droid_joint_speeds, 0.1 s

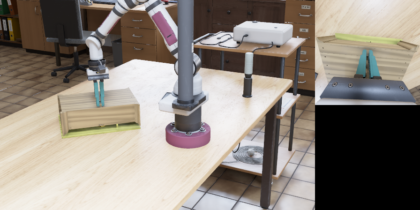R joints -10 26 113 -8 51 39, 349 74 874, -5 5 -100, 72 69 0, 7. Camera -715 1460 1517, 47 -81 -35, -87 -49 -2

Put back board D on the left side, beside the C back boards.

[0.00, 0.00, -0.04, -0.02, 0.08, -0.03, 0.73]
